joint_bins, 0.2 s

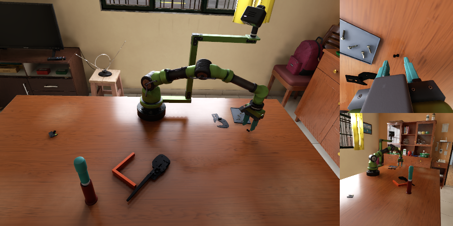R joints -57 58 33 62 -53 80 -55, 163 534 43, 0 -1 -100, 86 51 0, 42. Camera 1037 26 797, -79 7 -61, 4 100 5

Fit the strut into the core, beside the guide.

131 135 135 127 119 125 133 79
